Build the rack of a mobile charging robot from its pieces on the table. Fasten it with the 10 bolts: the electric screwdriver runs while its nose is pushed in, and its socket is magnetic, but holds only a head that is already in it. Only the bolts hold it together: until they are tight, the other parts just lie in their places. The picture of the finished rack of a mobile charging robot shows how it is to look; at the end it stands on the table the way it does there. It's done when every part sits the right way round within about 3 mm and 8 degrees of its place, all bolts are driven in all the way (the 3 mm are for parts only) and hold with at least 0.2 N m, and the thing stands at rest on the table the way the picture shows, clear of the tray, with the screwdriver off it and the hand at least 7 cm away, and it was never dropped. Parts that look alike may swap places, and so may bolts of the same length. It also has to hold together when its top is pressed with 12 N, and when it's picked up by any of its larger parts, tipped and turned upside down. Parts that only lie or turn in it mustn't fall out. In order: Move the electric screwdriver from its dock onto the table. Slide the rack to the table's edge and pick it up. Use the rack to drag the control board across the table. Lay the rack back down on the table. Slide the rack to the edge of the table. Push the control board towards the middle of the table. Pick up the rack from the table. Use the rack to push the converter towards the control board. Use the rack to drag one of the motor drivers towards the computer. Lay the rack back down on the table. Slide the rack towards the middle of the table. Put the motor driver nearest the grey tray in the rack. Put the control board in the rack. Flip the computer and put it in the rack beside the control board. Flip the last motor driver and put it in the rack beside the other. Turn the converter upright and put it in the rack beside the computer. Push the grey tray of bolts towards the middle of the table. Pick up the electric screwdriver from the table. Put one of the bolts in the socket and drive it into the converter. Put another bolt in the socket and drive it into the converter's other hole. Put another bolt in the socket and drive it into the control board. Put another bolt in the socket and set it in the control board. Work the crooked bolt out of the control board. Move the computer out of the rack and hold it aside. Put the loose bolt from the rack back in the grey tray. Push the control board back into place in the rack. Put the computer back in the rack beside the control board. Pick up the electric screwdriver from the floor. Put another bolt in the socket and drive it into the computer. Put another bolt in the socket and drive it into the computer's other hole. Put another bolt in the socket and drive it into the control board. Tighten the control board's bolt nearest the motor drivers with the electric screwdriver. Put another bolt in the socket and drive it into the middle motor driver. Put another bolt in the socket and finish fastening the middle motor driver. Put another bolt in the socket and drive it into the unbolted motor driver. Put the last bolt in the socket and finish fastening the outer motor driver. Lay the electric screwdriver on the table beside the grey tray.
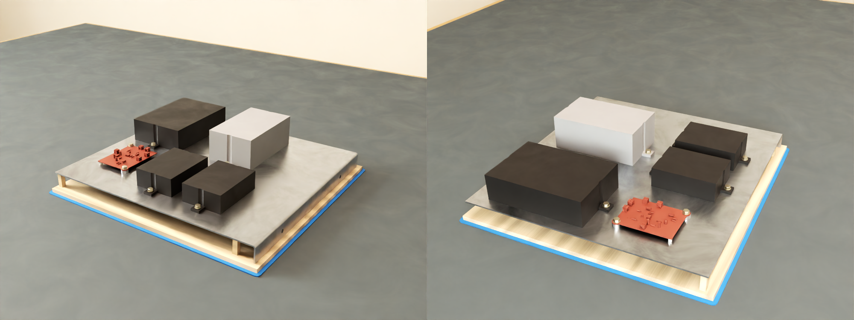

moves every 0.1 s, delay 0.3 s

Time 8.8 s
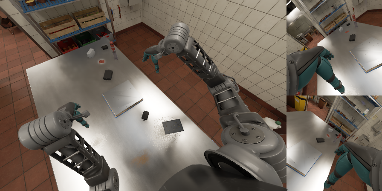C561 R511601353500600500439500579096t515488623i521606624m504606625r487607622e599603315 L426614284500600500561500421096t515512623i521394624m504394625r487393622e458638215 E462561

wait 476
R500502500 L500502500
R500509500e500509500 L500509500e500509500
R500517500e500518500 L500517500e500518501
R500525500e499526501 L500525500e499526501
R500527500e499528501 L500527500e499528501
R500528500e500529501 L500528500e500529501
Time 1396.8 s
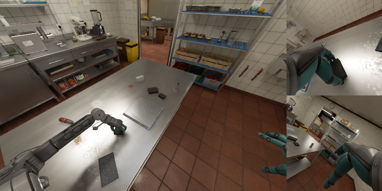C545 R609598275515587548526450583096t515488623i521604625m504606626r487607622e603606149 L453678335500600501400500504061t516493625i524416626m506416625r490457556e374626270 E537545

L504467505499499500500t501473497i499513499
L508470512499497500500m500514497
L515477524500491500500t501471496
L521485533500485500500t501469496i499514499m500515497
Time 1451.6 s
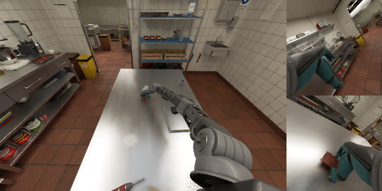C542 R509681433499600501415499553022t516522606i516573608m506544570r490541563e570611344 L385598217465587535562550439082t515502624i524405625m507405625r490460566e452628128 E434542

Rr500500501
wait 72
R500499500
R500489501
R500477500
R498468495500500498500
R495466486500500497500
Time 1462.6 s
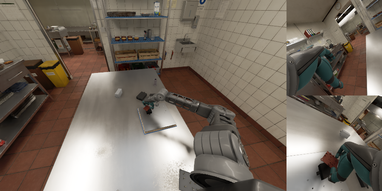C543 R517666391499600501416499554022t516522606i516573608m506544571r490540564e606610325 L387598218465587535561549438082t515502624i524405625m507405625r490460566e452628127 E434542

hold
hold
hold
hold
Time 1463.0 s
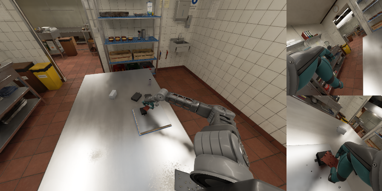C543 R504664390499600501414498551022t516522606i516573608m506544571r490540564e600608327 L380596212464587534563550441082t515502624i524405625m507405625r490460566e450627125 E434542

hold
hold
hold
hold
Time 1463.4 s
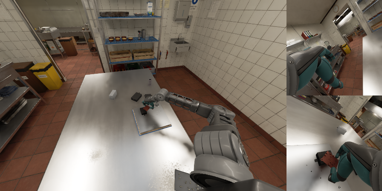C543 R505664390499600501414499551022t516522606i516573608m506544571r490540564e600608327 L381596213464587534563550441082t515502624i524405625m507405625r490460566e450627125 E434542

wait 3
E493502
E476508
E460513
E457514
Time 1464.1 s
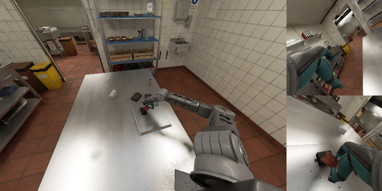C543 R505664390499600501414499551022t516522606i516573608m506544571r490540564e600608327 L381596213464587534563550441082t515502624i524405625m507405625r490460566e450627125 E434542

E469510
hold
hold
hold
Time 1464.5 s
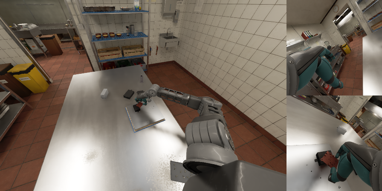C544 R498664392499600501411499545022t516522606i516573608m506544571r490540564e597608336 L386596206462587531567550445082t515502624i524405625m507405625r490460566e461626124 E427545

hold
hold
hold
hold
hold
